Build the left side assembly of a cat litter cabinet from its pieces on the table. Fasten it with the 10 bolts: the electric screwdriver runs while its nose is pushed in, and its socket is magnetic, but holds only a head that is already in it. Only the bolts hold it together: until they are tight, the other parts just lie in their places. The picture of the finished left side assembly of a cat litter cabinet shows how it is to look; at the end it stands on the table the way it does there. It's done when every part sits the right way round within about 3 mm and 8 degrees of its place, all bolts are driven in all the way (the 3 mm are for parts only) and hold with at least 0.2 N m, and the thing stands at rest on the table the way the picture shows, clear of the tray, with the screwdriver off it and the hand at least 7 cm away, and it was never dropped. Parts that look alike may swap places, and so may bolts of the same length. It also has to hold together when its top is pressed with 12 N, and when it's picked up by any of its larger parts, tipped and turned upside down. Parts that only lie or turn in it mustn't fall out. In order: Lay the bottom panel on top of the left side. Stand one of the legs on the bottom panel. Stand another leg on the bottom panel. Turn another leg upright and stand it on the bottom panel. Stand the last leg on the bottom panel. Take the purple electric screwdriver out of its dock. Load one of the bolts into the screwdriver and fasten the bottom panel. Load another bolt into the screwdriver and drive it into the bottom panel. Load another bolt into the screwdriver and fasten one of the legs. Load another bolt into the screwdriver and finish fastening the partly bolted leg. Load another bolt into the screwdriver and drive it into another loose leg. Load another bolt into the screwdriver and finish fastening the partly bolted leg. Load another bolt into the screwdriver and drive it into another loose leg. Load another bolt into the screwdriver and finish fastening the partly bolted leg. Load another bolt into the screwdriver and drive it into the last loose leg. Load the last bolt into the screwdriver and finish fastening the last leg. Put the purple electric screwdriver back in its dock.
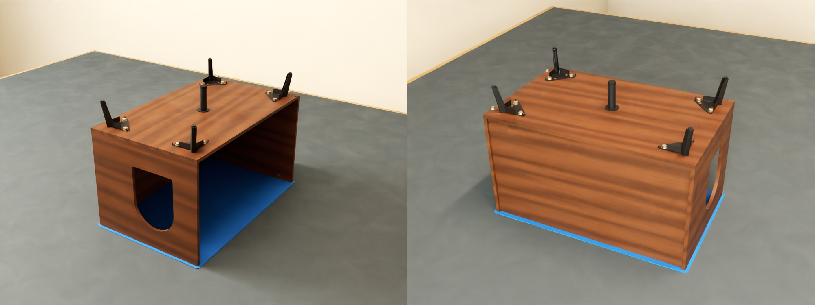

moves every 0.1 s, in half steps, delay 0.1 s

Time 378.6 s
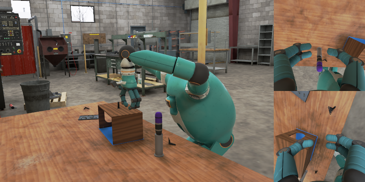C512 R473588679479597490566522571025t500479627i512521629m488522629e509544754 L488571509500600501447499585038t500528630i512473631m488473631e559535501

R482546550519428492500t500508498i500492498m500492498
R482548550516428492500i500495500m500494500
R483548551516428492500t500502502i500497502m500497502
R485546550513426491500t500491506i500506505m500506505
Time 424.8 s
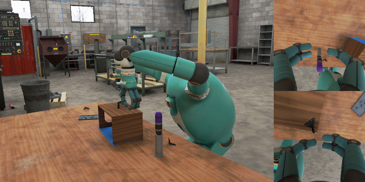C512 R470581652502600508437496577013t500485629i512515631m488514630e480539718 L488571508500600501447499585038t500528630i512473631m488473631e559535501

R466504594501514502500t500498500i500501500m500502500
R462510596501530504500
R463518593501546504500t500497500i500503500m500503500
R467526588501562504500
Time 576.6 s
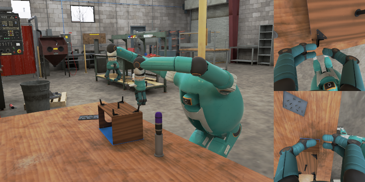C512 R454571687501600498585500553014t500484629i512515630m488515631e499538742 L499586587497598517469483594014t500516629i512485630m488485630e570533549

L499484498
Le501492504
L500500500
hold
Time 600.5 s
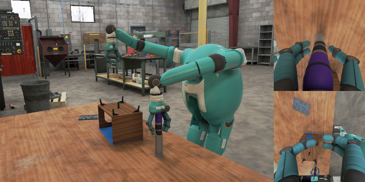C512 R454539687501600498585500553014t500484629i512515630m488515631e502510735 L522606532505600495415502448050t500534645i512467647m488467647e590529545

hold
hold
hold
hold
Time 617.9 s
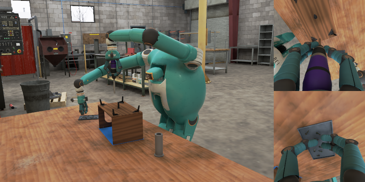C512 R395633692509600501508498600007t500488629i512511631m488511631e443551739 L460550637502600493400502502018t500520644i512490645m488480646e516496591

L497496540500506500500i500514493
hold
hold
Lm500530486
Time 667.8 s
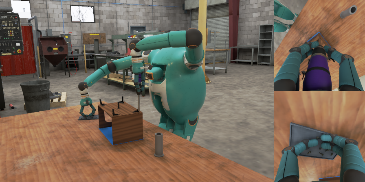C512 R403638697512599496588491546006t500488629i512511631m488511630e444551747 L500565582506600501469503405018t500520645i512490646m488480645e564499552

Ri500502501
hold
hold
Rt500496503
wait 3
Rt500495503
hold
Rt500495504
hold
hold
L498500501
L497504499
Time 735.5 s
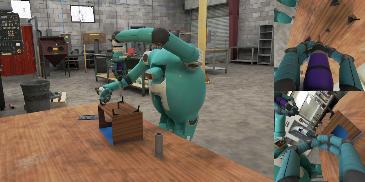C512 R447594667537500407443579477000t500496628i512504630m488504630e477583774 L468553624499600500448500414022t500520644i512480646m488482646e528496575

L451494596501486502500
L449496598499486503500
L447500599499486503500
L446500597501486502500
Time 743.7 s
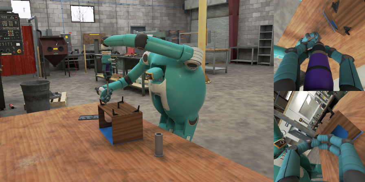C512 R447594667537500407443579477000t500496628i512504630m488504630e477583774 L445559667498600500468499405021t500520644i512480646m488482646e506502621

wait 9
L500500500
L500502500
L500504500
L500504500
L500502500500516500500
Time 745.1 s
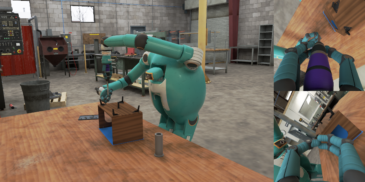C512 R447594667537500407443579477000t500496628i512504630m488504630e477583774 L445560667498600500468499405021t500520644i512480646m488482646e505502621

L501500502500538500500
Ri500497499 L501500502500552500500
R500498500 L501500502500554500500
L500500500500554500500
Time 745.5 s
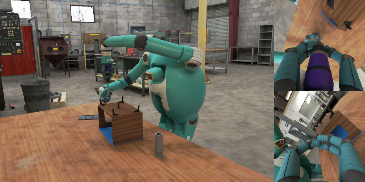C512 R447594667537500407443579477000t500496628i512504630m488504630e477583774 L445560667498600500447499415021t500520644i512480646m488482646e505503621

L500500500500554500500
L500500500500556500500
L500500500500556500500
L500498500500554500500
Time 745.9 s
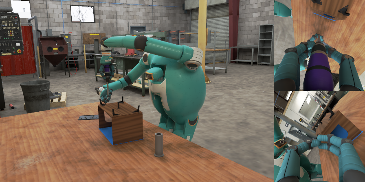C512 R447594667537500407443579477000t500496628i512503630m488504630e477583774 L445560667498600501418499443021t500520644i512480646m488482646e505505620

L501498502500554500500
L501500502500554500500
L501500502500554500500
Rm500497499 L500500500500554500500
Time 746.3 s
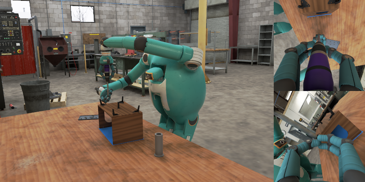C512 R447594667537500407443579477000t500496628i512503630m488504630e477583774 L445560667499600502402499480021t500520644i512480646m488482646e504506620

L497500499500554500500
Rt500501499i500498499m500498499 L499500498500554500500
Rt500502499 L502498499500554500500
Rt500501499 L503500501500556500500
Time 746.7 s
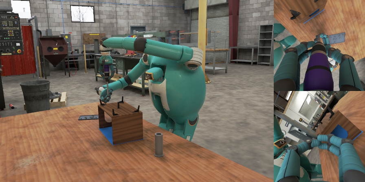C512 R447594667537500407443579477000t500496628i512504630m488503630e477583774 L445560667500600502402499520021t500520644i512480646m488482646e504507620

Rt500502499 L501500502500554500500
L499500503500538500500
L499500503500516500500
L500500500
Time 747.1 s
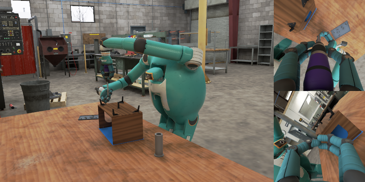C512 R447594667537500407443579477000t500496629i512504630m488504630e477583774 L445560667501600502416499554021t500520644i512480646m488482646e504508621

L500498500
L500496500
L500494500
hold
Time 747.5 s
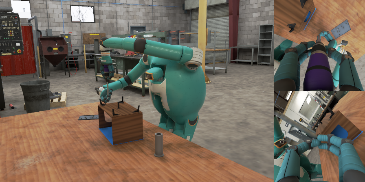C512 R447594667537500407443579477000t500496629i512504630m488504630e477583774 L445560667501600502416499555021t500520644i512480646m488482646e504508621

L500496500
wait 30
Li500525489
hold
hold
hold
hold
hold
hold
L502500499500502500500
hold
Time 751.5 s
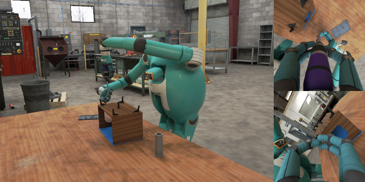C512 R447594667537500407443579477000t500496629i512504630m488504630e476583774 L445560668501600502416499555021t500520644i512480646m488482646e504508621

L500500500
L500500500500486500500
L500500500500464500500
L500498500500450500500
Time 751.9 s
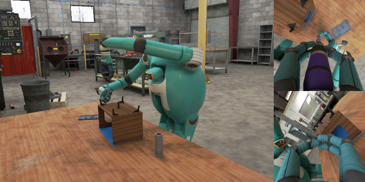C512 R447594667537500407443579477000t500496629i512504630m488504630e476583774 L445560667501600502415499552021t500520644i512480646m488482646e504508621

L500498500500446500500
L501498497500444500500
L501500497500446500500
L502498499500446500500
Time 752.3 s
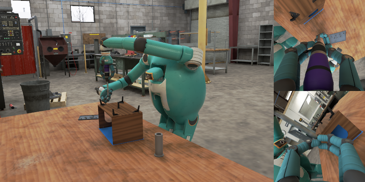C512 R447594667537500407443579477000t500496629i512504630m488504630e477583774 L445560667500600502401499516021t500520644i512480646m488482646e504507620

L501498502500446500500
Rt500504498i500496498m500497498 L499498503500446500500
L498500501500446500500
Rt500502499i500497499m500498499 L500500500500444500500
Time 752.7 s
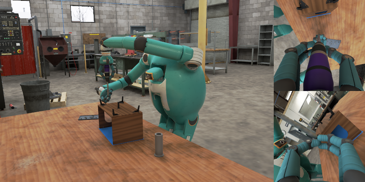C512 R447594667537500407443579477000t500496629i512504630m488504630e477583774 L445560667499600502403499476021t500520644i512480646m488482646e504506620

L499500498500444500500
L501498497501446502500
L502498499501446502500
Ri500497498 L503498501500446500500
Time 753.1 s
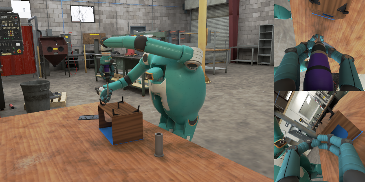C512 R447594667537500407443579477000t500496629i512504631m488504630e477583774 L445560667498600501421499439021t500520644i512480646m488482646e505505620

L501498502500446500500
Rm500497499 L498498501500446500500
Rt500503498i500496498 L500500500500446500500
Rm500496498 L500500500500460500500
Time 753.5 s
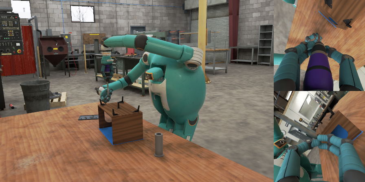C512 R447594667537500407443579477000t500496629i512504631m488504630e477583774 L445560667498600500451499413021t500520644i512481646m488482646e505503621

R500500500t500501499i500498499m500498499 L502500499502482499500
Rm500499499
L500498500501500502500
Rt500502499m500498499 L501494502
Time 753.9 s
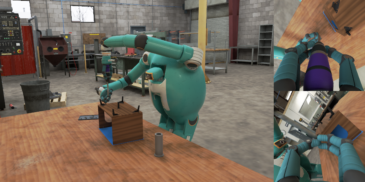C512 R447594667537500407443579477000t500496629i512503631m488503630e477583774 L445560667498600500468499405021t500520644i512481646m488482645e505503621

L501494502500500500500
Rt500504497i500496497m500496498 L500494500
hold
hold
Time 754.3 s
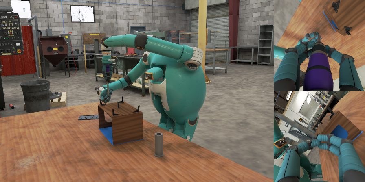C512 R447594667537500407443579477000t500496629i512503631m488503630e477583774 L445560667498600500468499405021t500520644i512481646m488482646e505502621

Rt500502499i500498499m500499499
hold
hold
Rm500498499
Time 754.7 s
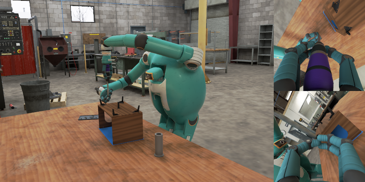C512 R447594667537500407443579477000t500496629i512503631m488503630e477583774 L445559667498600500468499405021t500520644i512481646m488482646e505502621

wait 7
L500496500
L500490500
L498484501
L493484504500498500500
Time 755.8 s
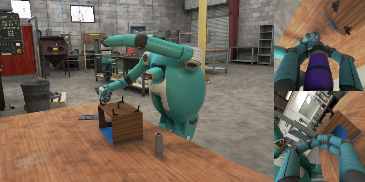C512 R447594667537500407443579477000t500496629i512503631m488504630e477583774 L445559667498600500468499405021t500520644i512481646m488482646e506502621

L490488507
L493492504
L498496501m500522491
hold
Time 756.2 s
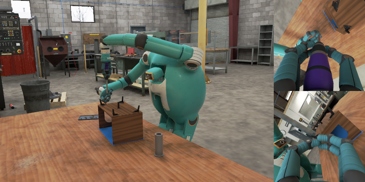C512 R447594667537500407443579477000t500496629i512503631m488504630e477583774 L443556668498600500469499405021t500520644i512481646m488482646e505502624

hold
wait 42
L502500499
L507504496
L510508493
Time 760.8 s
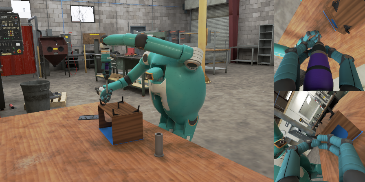C512 R447594667537500407443579477000t500496629i512503631m488504630e477583774 L444557668498600500469499405021t500520644i512481646m488482646e505502624

L508508495
L505508497
hold
L500502500
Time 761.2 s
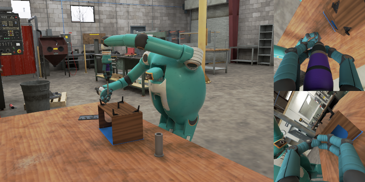C512 R447594667537500407443579477000t500496629i512503631m488504630e477583774 L445559667498600500469499405021t500520644i512481646m488482646e506502621

L500500500
hold
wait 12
L500500500
L500502500
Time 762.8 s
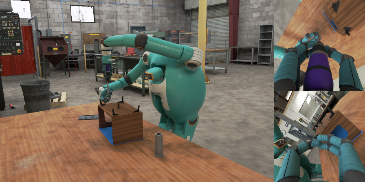C512 R447594667537500407443579477000t500496629i512503631m488504630e477583774 L445559667498600500469499405021t500520644i512481646m488482646e506502621

L500504500
L500502500500504500500
L500500500500522500500
Rt500504498i500496498m500496498 L500498500500542500500
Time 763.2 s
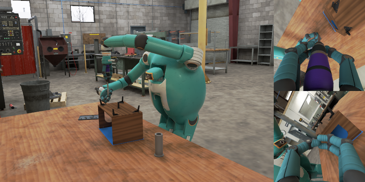C512 R447594667537500407443579477000t500496629i512503631m488504630e477583774 L445560667498600500466499406021t500520644i512481646m488482646e505503621

L500498500500554500500
L501498502500554500500
Rt500501499i500499499m500499500 L500498500500554500500
L500498500500554500500
